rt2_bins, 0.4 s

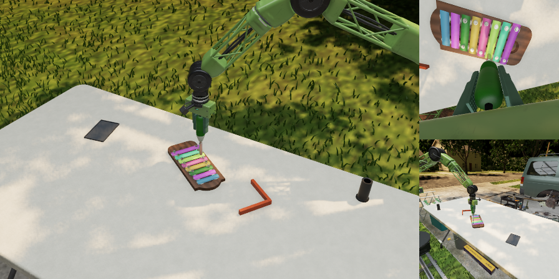R 1034 85 141, -1 0 -100, 89 -45 0, 36. Base. Camera 812 1473 1123, 11 -80 -59, -99 -14 1

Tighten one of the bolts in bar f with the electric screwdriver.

0 128 128 130 128 128 128 205 128 128 128
